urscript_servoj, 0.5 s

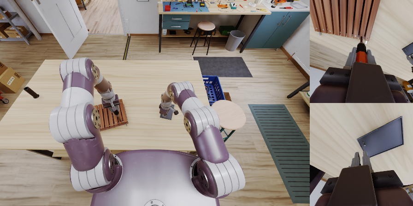R joints -16 74 18 63 0 25 -45, 499 -63 827, -1 0 -100, 87 -49 0, 12. L joints 13 36 36 84 0 25 7, 451 277 972, -1 0 -100, 33 -94 -1, 31. Torso joints 856. Base. Camera 14 2 1720, 55 1 -83, 2 -100 0
servoj([-0.2792, 1.2967, 0.3122, 1.0982, -0.0063, 0.4369, -0.7790]) # right
rq_move(223) # right
servoj([0.2255, 0.6230, 0.6197, 1.4665, -0.0076, 0.4279, 0.1253]) # left
rq_move(172) # left
set_torso([0.856])
set_base([0.000, 0.000, 0.0000])

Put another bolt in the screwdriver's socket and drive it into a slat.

servoj([-0.2794, 1.2972, 0.3115, 1.0974, -0.0066, 0.4383, -0.7784]) # right
servoj([0.2230, 0.6287, 0.6228, 1.4641, -0.0113, 0.4198, 0.1305]) # left
rq_move(255) # left
set_base([0.000, 0.000, 0.0003])
